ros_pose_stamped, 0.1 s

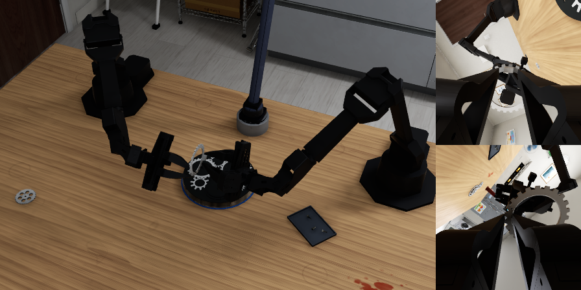R 413 -4 175, 1 100 -3, -72 3 69, 10. L 364 20 187, -16 -98 -9, 49 0 -87, 26. Camera 1323 502 1231, -66 -31 -68, -41 91 -1
right_pose: {position: {x: 0.4133, y: -0.0044, z: 0.1747}, orientation: {x: -0.279, y: 0.663, z: 0.637, w: 0.278}}
right_gripper: {position: 0.0100}
left_pose: {position: {x: 0.3645, y: 0.0199, z: 0.1868}, orientation: {x: 0.242, y: 0.697, z: -0.665, w: 0.118}}
left_gripper: {position: 0.0262}

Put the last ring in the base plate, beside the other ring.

right_pose: {position: {x: 0.4133, y: -0.0045, z: 0.1746}, orientation: {x: -0.279, y: 0.663, z: 0.637, w: 0.277}}
right_gripper: {position: 0.0063}
left_pose: {position: {x: 0.3645, y: 0.0177, z: 0.1868}, orientation: {x: 0.242, y: 0.697, z: -0.665, w: 0.118}}
